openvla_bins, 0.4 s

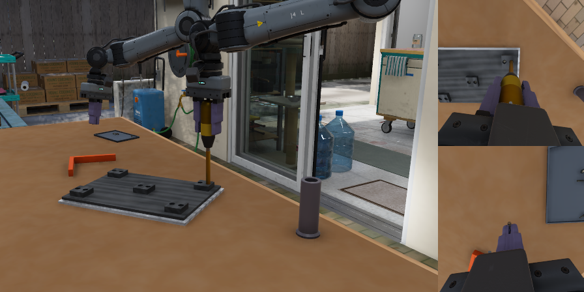R -420 -85 1541, -10 99 9, 65 0 76, 2. L -25 -42 1073, -1 97 25, 85 14 -51, 35. Base. Camera 400, 1 -97 -26

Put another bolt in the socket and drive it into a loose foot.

127 148 58 132 38 127 0 128 130 129 128 128 128 70 128 128 128
